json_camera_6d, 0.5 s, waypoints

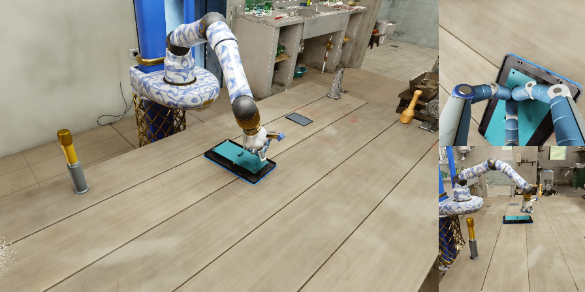R 155 31 1049, 31 58 75, -71 67 -22, 2, tips 0 -10 132, 8 4 132, -7 4 133. Base. Camera 679, 4 -82 -57
{"arm": {"position": [0.155, 0.031, 1.049], "rotation": [0.632, 0.465, -0.620, -0.708, 0.671, -0.219], "gripper": 0.002, "thumb": [0.000, -0.010, 0.132], "index": [0.008, 0.004, 0.132], "middle": [-0.007, 0.004, 0.133]}, "base": [0.000, 0.000, 0.000]}

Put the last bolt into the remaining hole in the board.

{"arm": {"position": [0.178, 0.051, 1.068], "rotation": [0.632, 0.464, -0.621, -0.708, 0.671, -0.219], "gripper": 0.001, "thumb": [0.000, -0.009, 0.132], "index": [0.006, 0.003, 0.130], "middle": [-0.006, 0.003, 0.131]}, "base": [0.000, 0.000, 0.000]}
